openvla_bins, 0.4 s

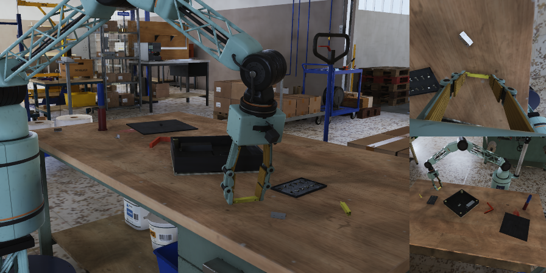R 108 149 1086, -8 90 43, -95 6 -32, 76. Base. Camera 419, 0 -98 -22

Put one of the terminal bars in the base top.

128 128 126 155 175 143 96 128 128 128
